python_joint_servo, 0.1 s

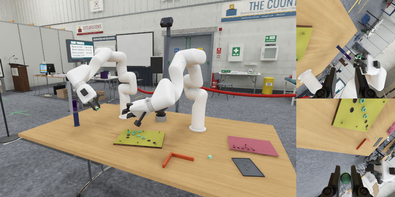R joints 1 9 -4 111 48 71 120, 566 -205 251, 2 69 -72, -60 58 55, 19. L joints 31 19 -24 111 82 72 5, 577 41 241, 2 -91 -40, 64 -30 71, 34. Camera 1371 569 547, -87 -44 -23, -45 89 -1
right.servo_j([0.014, 0.151, -0.073, 1.932, 0.837, 1.237, 2.087])
right.gripper.move(0.019)
left.servo_j([0.549, 0.332, -0.418, 1.932, 1.437, 1.264, 0.089])
left.gripper.move(0.034)

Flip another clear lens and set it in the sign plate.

right.servo_j([0.044, 0.170, -0.024, 1.970, 0.993, 1.196, 2.024])
right.gripper.move(0.010)
